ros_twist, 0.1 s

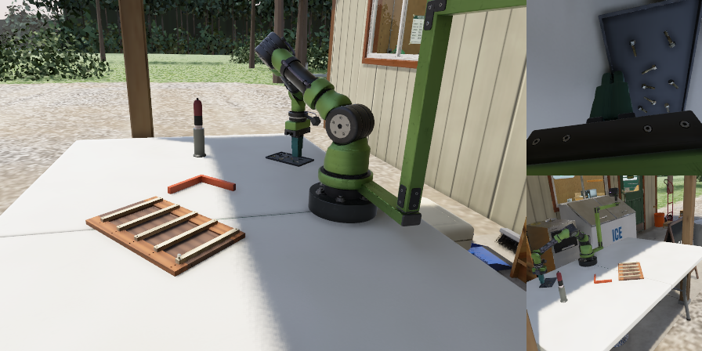R -29 -463 15, -2 1 -100, 80 60 -1, 3. Camera 393 787 382, -22 -92 -33, -97 22 2

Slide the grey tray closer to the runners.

twist: {linear: {x: 0.098, y: -0.011, z: 0.000}, angular: {x: -0.03, y: 0.01, z: 0.63}}
gripper: {position: 0.000}
